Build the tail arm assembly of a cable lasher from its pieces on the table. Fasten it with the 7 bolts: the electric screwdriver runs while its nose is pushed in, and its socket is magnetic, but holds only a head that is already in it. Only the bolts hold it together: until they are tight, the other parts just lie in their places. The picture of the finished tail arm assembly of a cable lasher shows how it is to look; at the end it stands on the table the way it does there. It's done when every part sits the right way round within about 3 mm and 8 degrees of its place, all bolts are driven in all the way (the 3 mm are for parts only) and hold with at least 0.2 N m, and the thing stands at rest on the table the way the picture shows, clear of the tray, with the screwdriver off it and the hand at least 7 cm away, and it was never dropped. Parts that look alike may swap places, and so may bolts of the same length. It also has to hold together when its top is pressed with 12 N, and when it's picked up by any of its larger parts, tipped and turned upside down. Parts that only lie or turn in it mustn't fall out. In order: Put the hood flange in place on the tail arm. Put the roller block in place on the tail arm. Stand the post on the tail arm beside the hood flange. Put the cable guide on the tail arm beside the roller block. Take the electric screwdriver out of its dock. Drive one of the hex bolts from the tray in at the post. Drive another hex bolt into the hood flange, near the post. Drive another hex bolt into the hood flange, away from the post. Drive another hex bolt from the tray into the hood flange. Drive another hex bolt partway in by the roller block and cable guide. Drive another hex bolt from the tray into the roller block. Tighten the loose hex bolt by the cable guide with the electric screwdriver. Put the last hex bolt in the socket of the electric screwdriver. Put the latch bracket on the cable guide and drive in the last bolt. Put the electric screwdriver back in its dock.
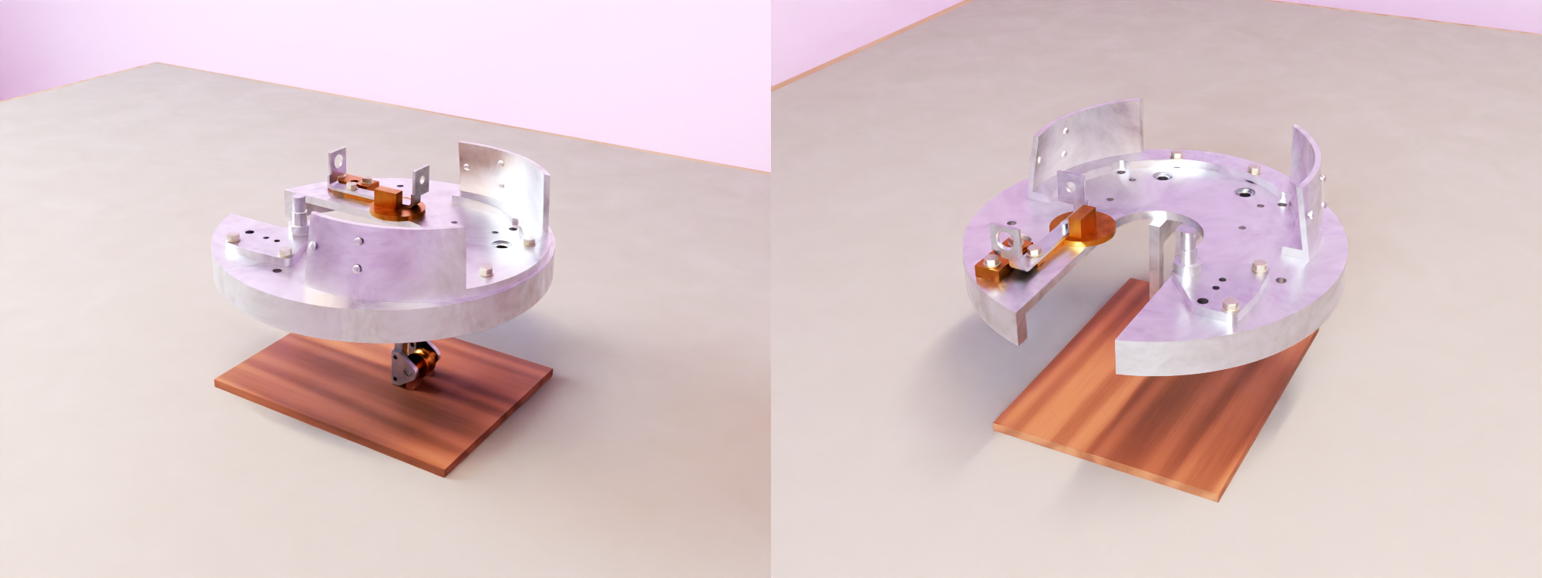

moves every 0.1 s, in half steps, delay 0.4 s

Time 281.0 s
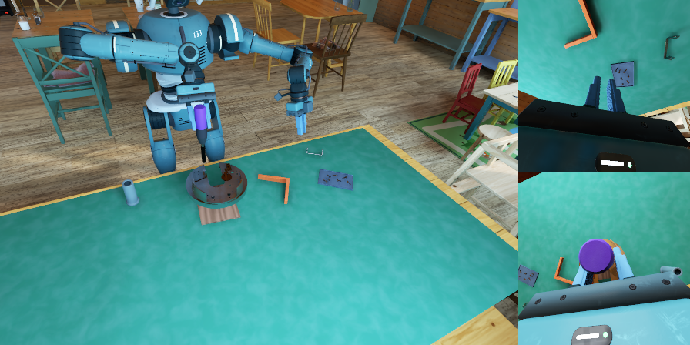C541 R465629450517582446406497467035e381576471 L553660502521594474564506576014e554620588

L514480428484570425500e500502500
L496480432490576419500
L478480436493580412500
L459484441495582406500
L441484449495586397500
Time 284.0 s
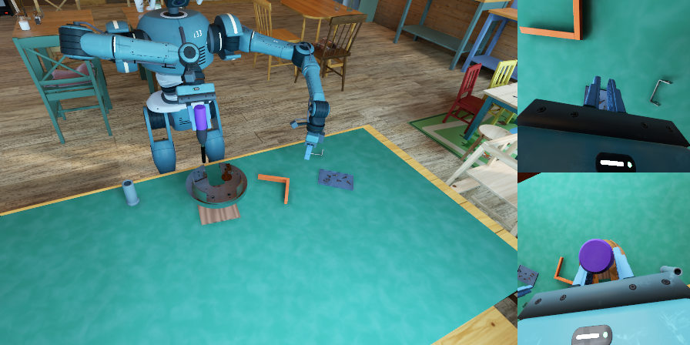C541 R465630450517582446406497467035e381576471 L562690507493600496524506597014e554613579

hold
hold
hold
hold
hold
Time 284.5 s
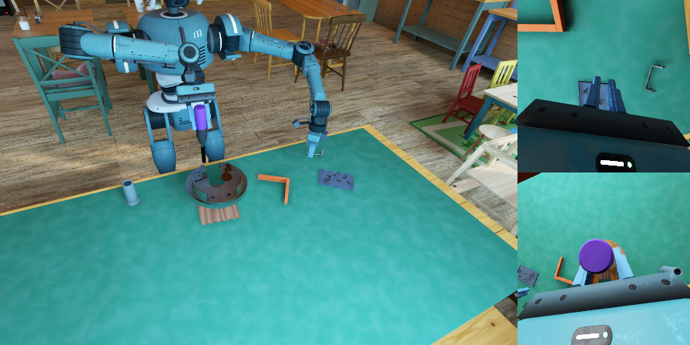C541 R465630450517582446406497467035e381576471 L566690510498600502531499595014e554613578

hold
L500500500501500498540
L501500498501500498540
L499500497498500499540
L498500499498500499540
L498500499500500500533
L500500500
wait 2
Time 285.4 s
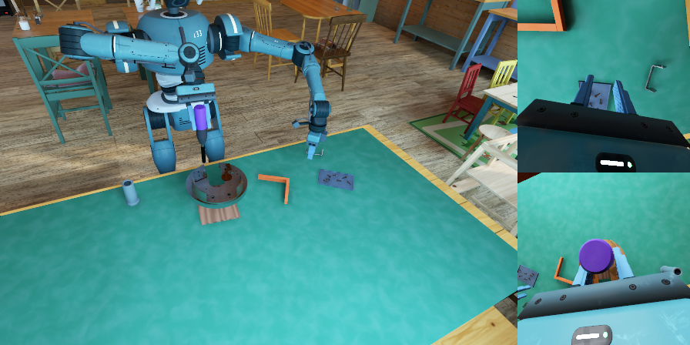C541 R465630450517582446406497467035e381576471 L566690509499600502531499595041e554613578

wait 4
B500501499
B500505497
B500510494
B500515492
B501519489
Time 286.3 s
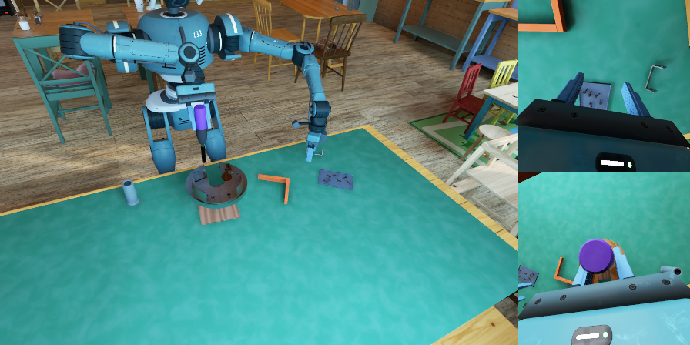C541 R465630450517582446406497467035e381576471 L566690509499600502531499595070e554613578

B501523486
B501527483
B501531482
B502533480
B502535479
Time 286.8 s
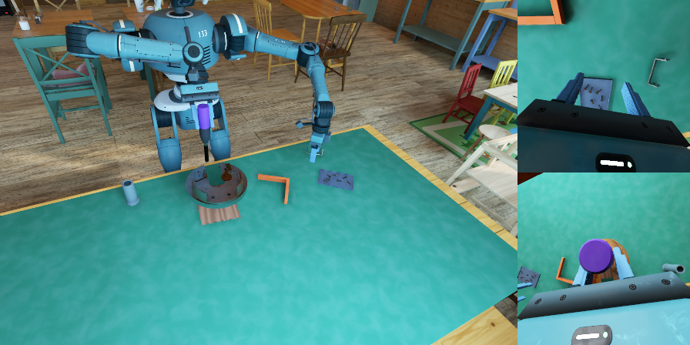C541 R467630451516582445405498469035e383576474 L570690508499600502534499594070e559613577

B501537477
B501538477
B502539477
B502538477
B502537478
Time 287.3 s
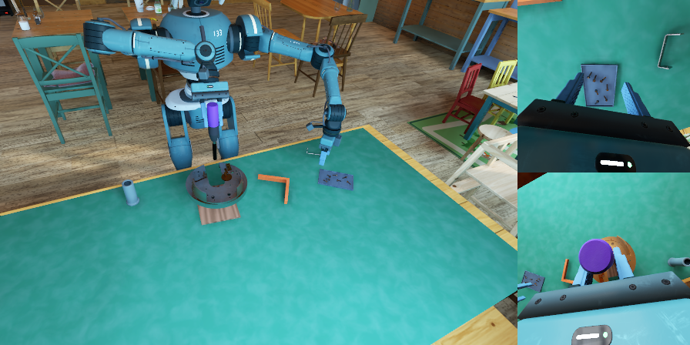C541 R474630455512582444403498476035e391576483 L580690504499600502540498591070e573613574

B501535479
B501534480
B501531481
B501528483
B501524485
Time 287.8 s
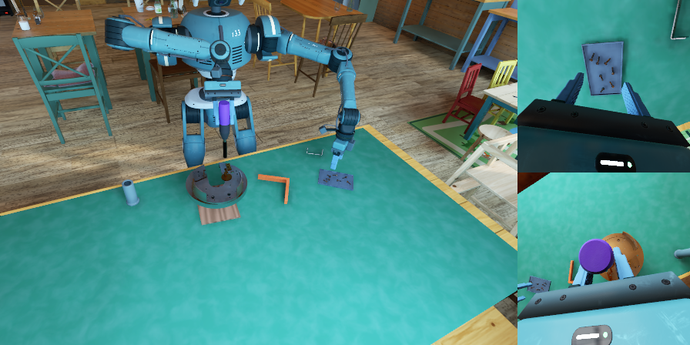C541 R482630458507582443401498484035e402576494 L592690498499600502548499588070e591613569

B501519488
B501515491
B500510494
B500506497
hold
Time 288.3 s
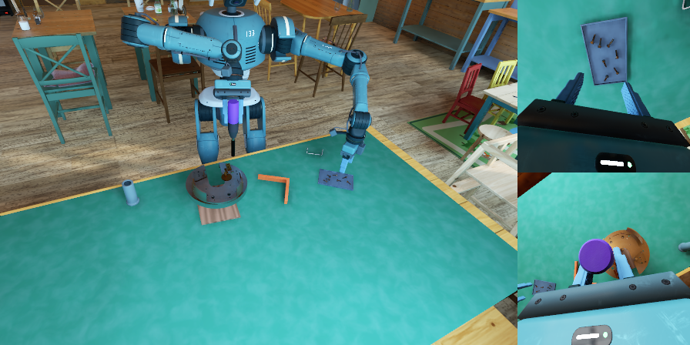C541 R488630461503582443400497491035e411576501 L601690494499600502553499585070e605613564

hold
hold
hold
hold
hold
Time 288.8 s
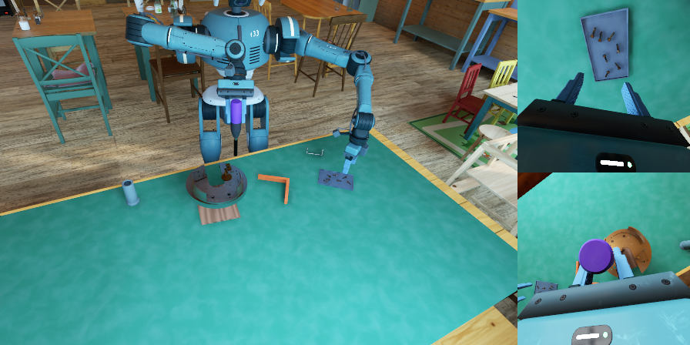C541 R490630461502582443400497492035e414576504 L603690492499600502555499584070e609613562

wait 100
L500502500500496500460
L499504502500492500460
L496512503500480500460
L494520506500468500460
L493526508500456500467
L492528510500450500500
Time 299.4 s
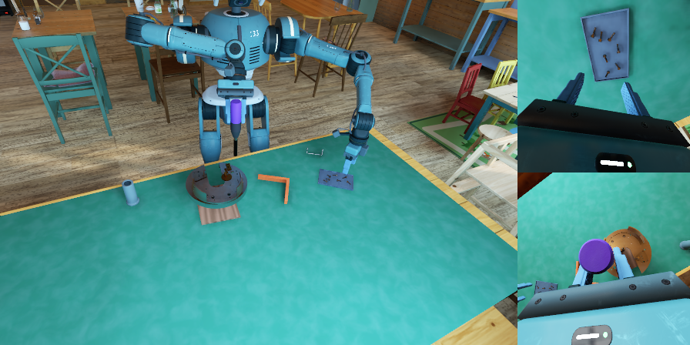C541 R490630461502582443400497492035e414576503 L603691492499600502553499585064e609613562

L492530510500448500500
L495530509500452500500
L495524509500462500500
L496516507500474500500
L498508504500486500500
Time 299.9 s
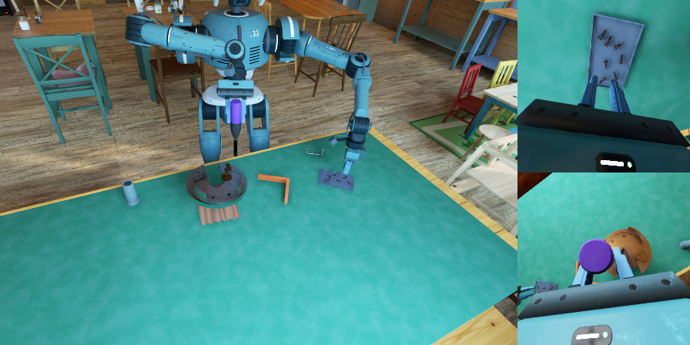C541 R490630461502582443400497492035e414576503 L601697494498600502520498598019e609615562

hold
hold
hold
hold
hold
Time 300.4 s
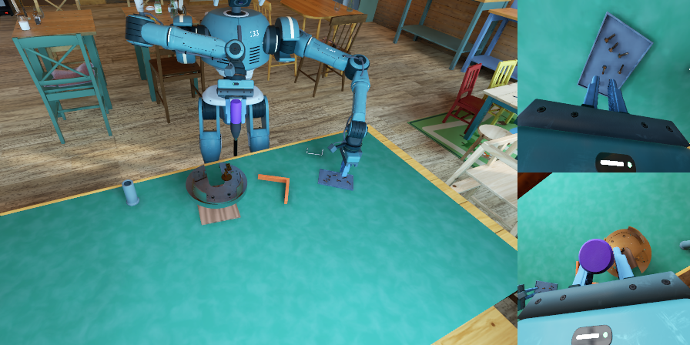C541 R490630461502582443400497492035e414576503 L600701495498600502494498600017e608617562

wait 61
L500500500500500500492
L500506500
L500514500
L500522500500504500500
L501528498498506499500
L498530499
L498528499500502500500
L498522499
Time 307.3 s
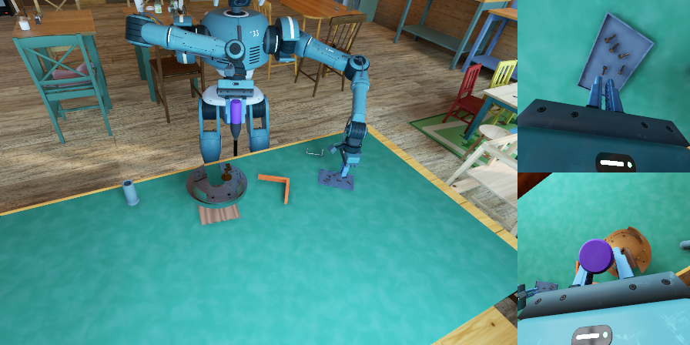C541 R490630461502582443400497492035e414576503 L600703495498600502495498600008e608618562

L500516500500502500500
L500510500
L500506500
L500504500
hold
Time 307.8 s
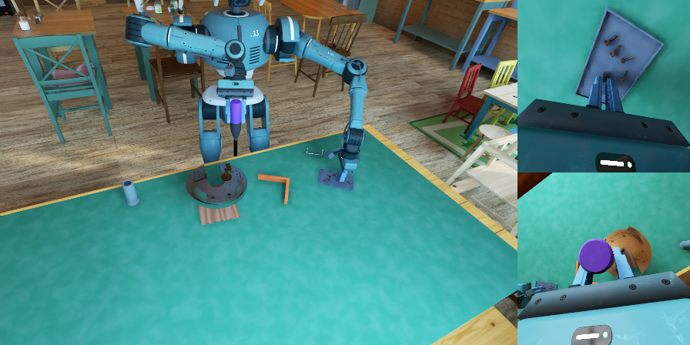C541 R490630461502582443400497492035e414576503 L599710494498600502498498600008e606621560

hold
hold
hold
hold
hold
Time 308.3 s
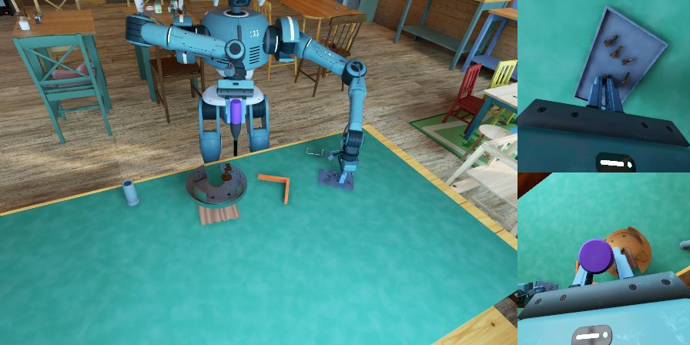C541 R490630461502582443400497492035e414576503 L599712494498600502498498600008e606622559

hold
hold
hold
L500502500
L500504500
L500504500
hold
L500504500
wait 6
Le501512507
hold
hold
hold
